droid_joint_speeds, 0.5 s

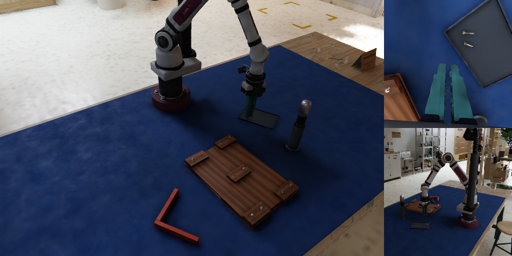R joints -31 32 118 -18 34 43, 310 168 56, 5 -6 -100, 22 97 -5, 6. Camera 923 -510 741, -63 42 -65, 55 83 1

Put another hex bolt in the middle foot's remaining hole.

[-0.17, 0.07, 0.02, 0.08, -0.04, 0.02, 0.90]
